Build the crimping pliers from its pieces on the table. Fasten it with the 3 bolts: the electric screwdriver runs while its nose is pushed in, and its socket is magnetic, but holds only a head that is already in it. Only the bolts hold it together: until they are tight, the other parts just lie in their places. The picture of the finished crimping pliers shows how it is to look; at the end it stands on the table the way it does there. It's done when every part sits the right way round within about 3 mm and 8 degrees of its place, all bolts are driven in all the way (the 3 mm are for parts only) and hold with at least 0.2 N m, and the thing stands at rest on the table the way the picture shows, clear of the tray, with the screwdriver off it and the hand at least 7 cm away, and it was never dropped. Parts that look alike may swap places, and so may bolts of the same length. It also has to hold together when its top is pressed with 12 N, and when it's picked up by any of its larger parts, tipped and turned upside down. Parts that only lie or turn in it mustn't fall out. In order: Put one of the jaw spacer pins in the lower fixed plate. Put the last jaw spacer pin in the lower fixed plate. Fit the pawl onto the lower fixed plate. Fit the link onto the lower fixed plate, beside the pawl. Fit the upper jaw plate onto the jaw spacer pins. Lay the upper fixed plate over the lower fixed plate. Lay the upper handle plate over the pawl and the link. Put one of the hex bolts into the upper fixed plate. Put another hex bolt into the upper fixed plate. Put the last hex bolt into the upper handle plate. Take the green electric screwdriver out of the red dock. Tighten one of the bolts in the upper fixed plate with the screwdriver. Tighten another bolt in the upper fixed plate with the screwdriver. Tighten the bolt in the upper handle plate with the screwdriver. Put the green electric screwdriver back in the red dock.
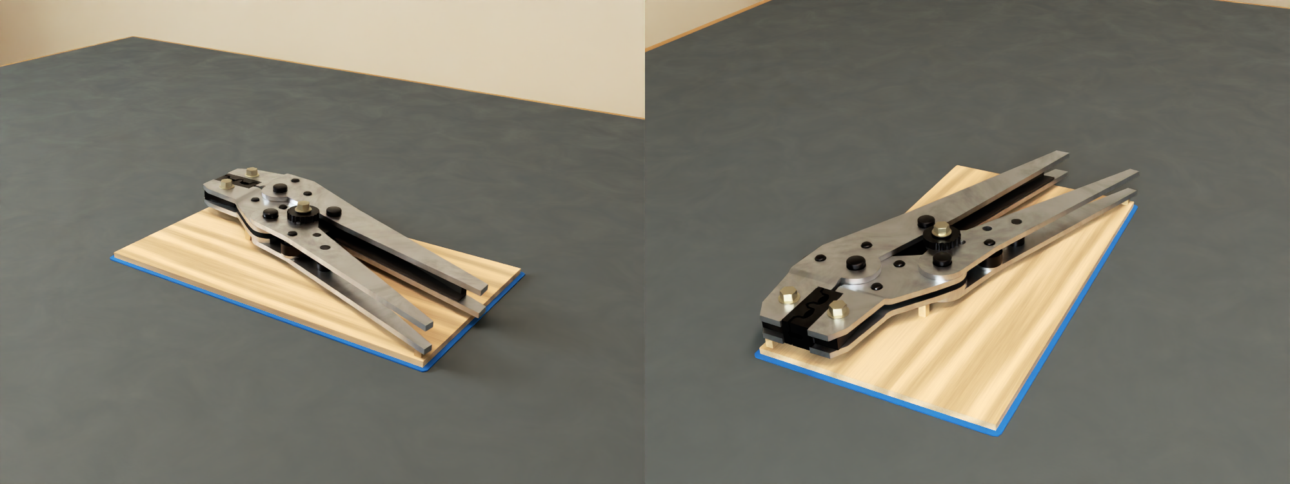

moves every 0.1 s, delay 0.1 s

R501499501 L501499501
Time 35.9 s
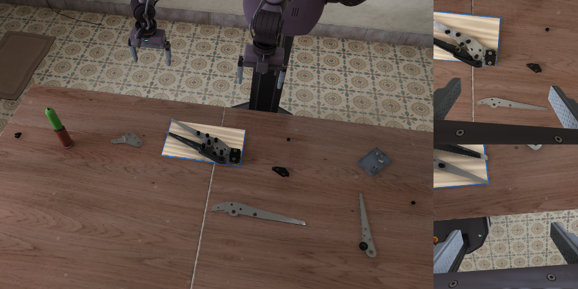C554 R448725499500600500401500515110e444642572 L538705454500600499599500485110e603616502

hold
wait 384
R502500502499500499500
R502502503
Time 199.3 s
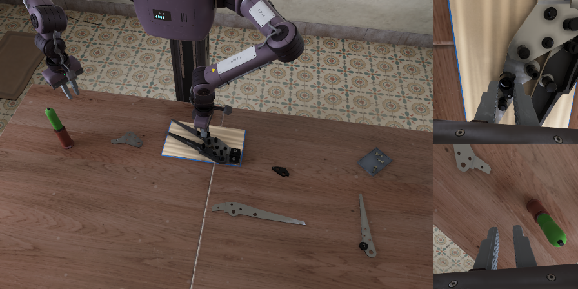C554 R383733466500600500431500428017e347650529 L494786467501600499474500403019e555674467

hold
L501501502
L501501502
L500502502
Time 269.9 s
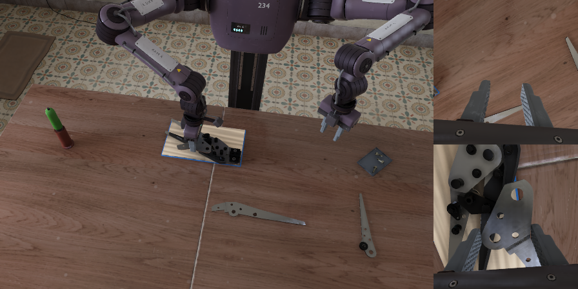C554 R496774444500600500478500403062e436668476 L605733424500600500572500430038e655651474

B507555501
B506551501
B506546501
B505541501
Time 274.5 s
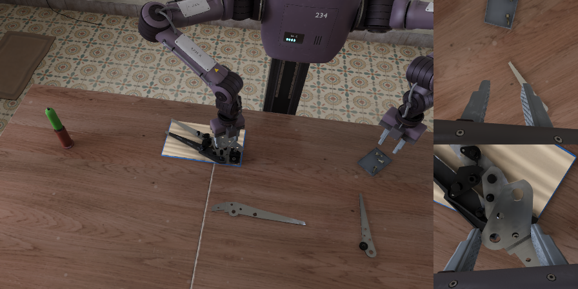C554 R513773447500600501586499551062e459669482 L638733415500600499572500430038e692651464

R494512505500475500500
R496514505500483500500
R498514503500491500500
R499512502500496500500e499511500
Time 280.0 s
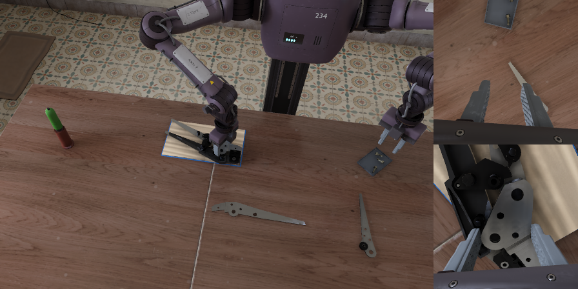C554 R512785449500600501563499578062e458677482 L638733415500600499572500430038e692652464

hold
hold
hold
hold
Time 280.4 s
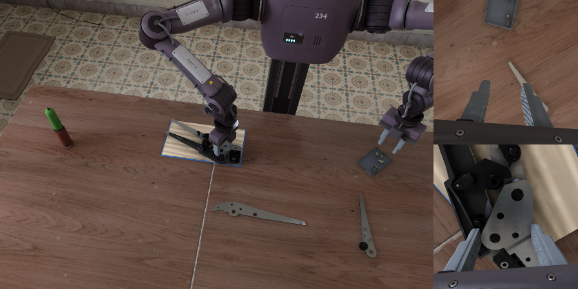C554 R512785449501600501563499578062e458677483 L638733415500600499572500430038e692652465

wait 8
R500499500
hold
hold
R500500500
R500501500
R500502500499499500500
R500503500
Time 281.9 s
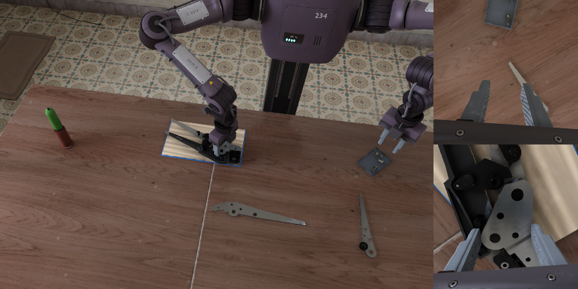C554 R512785449501600501563499578062e458677482 L638733415500600499572500430038e692652464

R500503500
R500502501
R499502501
hold
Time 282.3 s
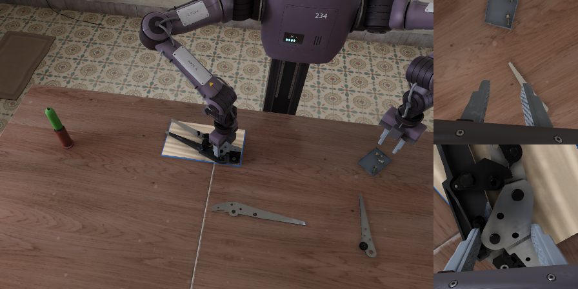C554 R512786449500600501563499578062e458678482 L638733415500600499572500430038e692652464

R500502501500500500500
hold
hold
hold
hold
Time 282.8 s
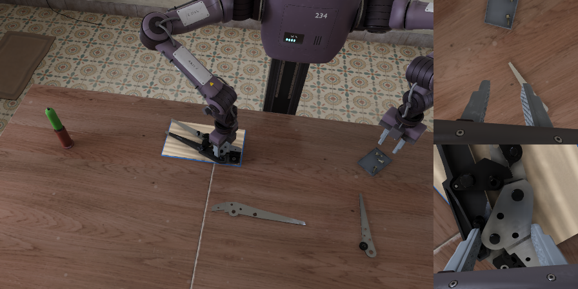C554 R512786449500600500563500578062e459678482 L638733415500600499572500430038e692652464

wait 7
R500502501500500499514
R500501501500500500505
R500500501
R500498501
R499496501
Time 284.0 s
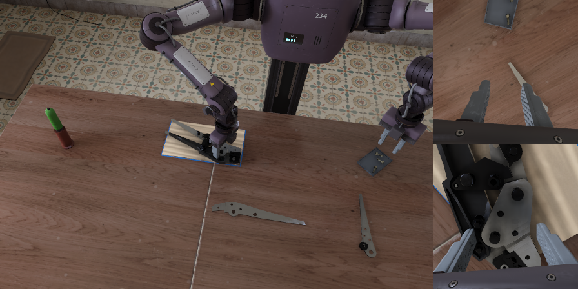C554 R512786449499600500563500578072e459678482 L638733415500600500572500430038e692652464

R499491502
R500485502
R500481502
R500480501
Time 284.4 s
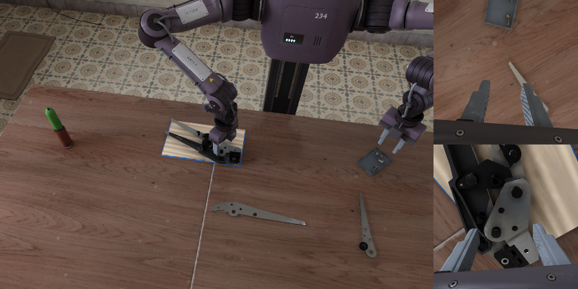C554 R512780449500600500563500578067e457675484 L638733415500600499572500430038e692652465

R499482501
R499486501
R500493501
R500498501
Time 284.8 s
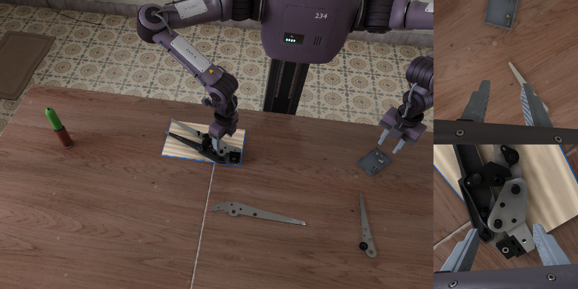C554 R511775449500600500563500578067e456673486 L638733415500600499572500430038e692652464

R500499501
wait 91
R501498498500499500481
R503496493500498500500
R508493485500497500500
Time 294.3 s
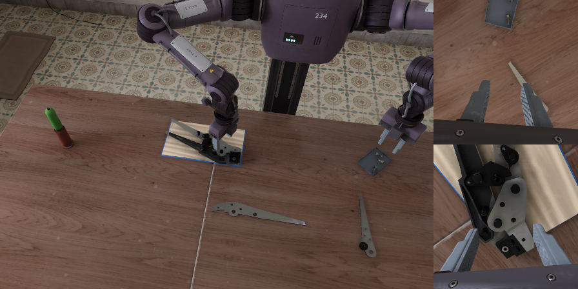C554 R512774448500600500562500578067e457673484 L638733415500600499572500430038e692652465

R513490475500495500500
R517488466500493500500e521490471
R520488459500492500500
R523489455499491500500
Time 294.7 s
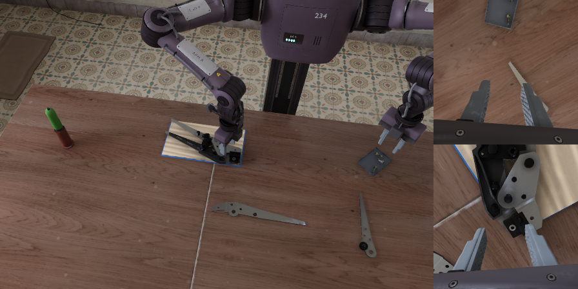C554 R518770435500600501555500584048e466669473 L638733415500600499572500430038e692652465

R523491454499491500500
R522495455500491500500
R522500456500491500500
R523504456499491500500
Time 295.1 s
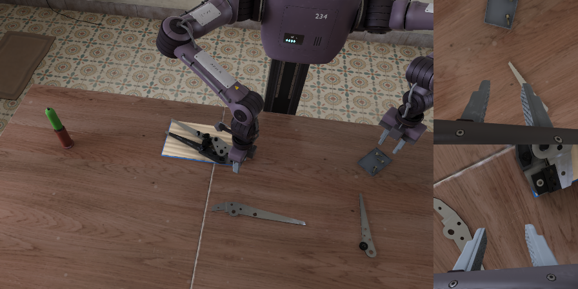C554 R528767414500600501543499590048e481669459 L638733415500600499572500430038e692652465

R524507454499491500500
R522511456499491500500
R519516462499492500500
R514518472499494500500
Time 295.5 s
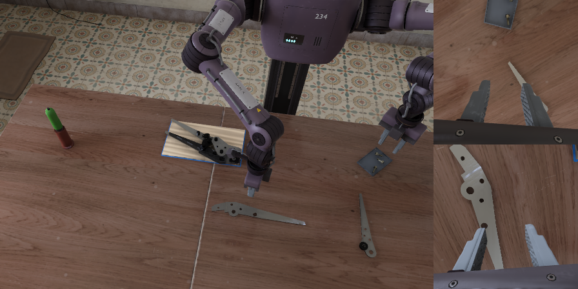C554 R538771394499600501530500595048e501673449 L638733415500600499572500430038e692652465

R508517482499496501500
R503514490
R500511498
R499508502
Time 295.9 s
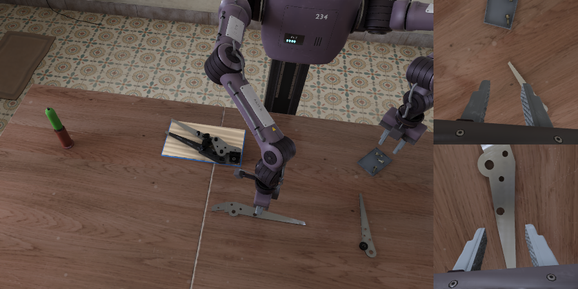C554 R542779386499600500525500597048e511679447 L638733415500600499572500430038e692652465

hold
hold
hold
hold
hold
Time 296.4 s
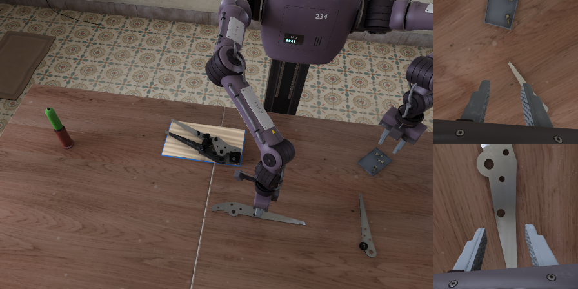C554 R542780386499600500525501597048e511679447 L638733415500600499572500430038e692652465

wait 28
R499501502
R498505502
R497510503500500499500
R497517502
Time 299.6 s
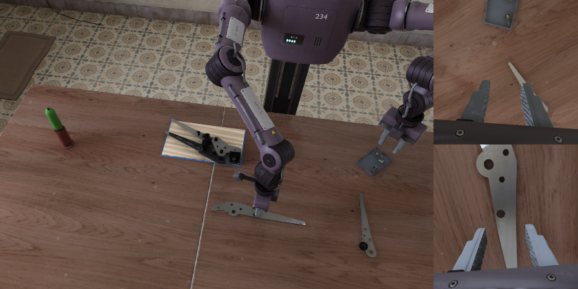C554 R541782386499600500525501597048e510681447 L638733415500600499572500430038e692652465

R497521501
R498521502
R498517502500501500500
R498511502
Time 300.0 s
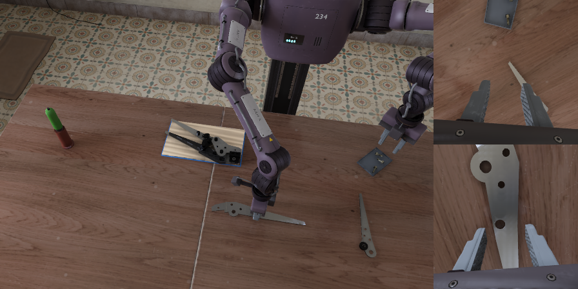C554 R541792387499600500526500597048e513687447 L638733415500600499572500430038e692652465

R498506502500500500500
hold
R500500502
R500499502500500500460
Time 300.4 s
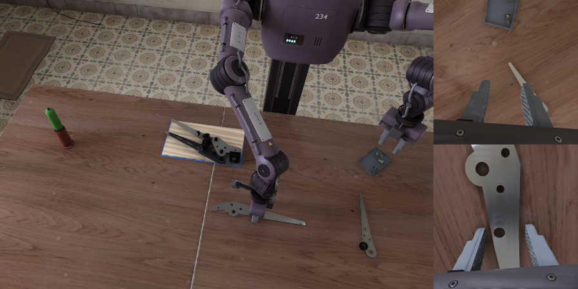C554 R540794387499600500526500597048e514688447 L638733415500600499572500430038e692652465

R499499502500500500460
R499499501500500500460
hold
R499499502500500500460
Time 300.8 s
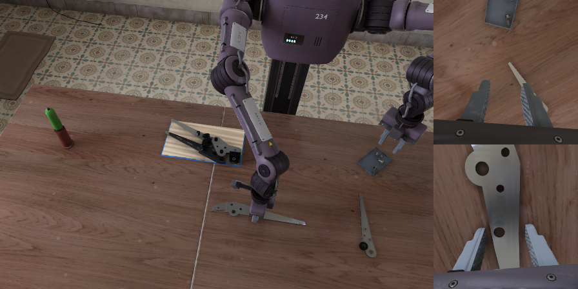C554 R540794387499600501526500597036e514688447 L638733415500600499572500430038e692652465

R499499502500500500490
R499499502500500500490
R499498502500500500490
R499496503
R498490502
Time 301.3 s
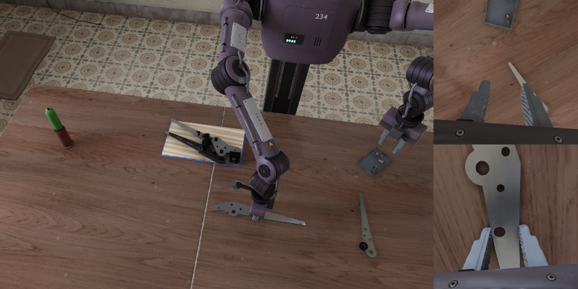C554 R540794387499600501526499597033e514688447 L638733415500600500572500430038e692652465

R498483501
R498478502
R498476502
R499480502
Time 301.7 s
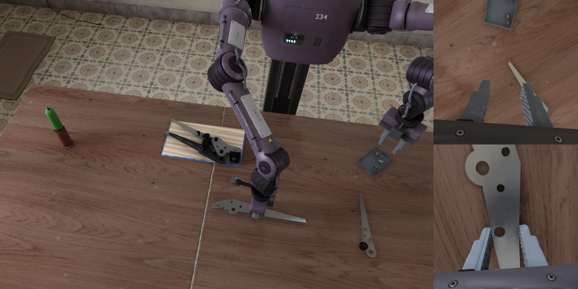C554 R540787387499600501526500597033e510682447 L638733415500600499572500430038e692652465

R499486502
R499492502
hold
hold
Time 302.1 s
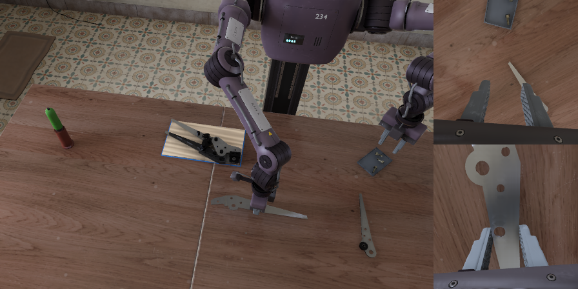C554 R540782387499600501526499597033e509680447 L638733415500600499572500430038e692652465

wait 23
R498498502
R497496503500502500500
R496494505500505500500
R495494508500508500500
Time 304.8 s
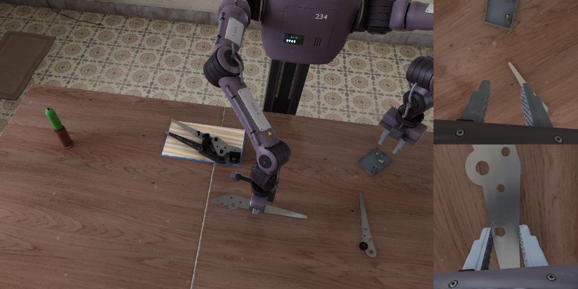C554 R539781387499600501528499596033e508679447 L638733415500600500572500430038e692652465

R493493510500511500500
R492491511500514500500
R490489513500517500500
R489488516500521500500
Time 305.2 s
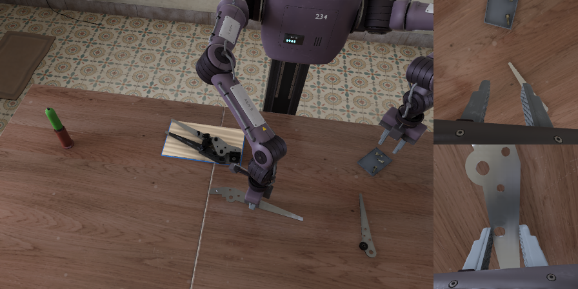C554 R536779391499600501546499589033e500678449 L638733415500600500572500430038e692652465

R488486518500524500500
R486485519500526500500
R485484520500527500500e477494511
R486486520500527500500e480488510
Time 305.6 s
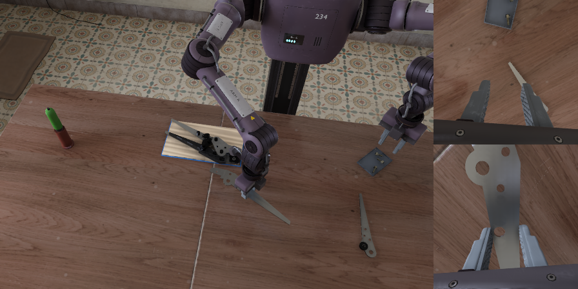C554 R531773399500600501576500565033e488676454 L638733415500600500572500430038e692652465

R486487521500527500500
R486489520500528500500e483492511
R486492520500528501500e485490510
R487491519500527500500
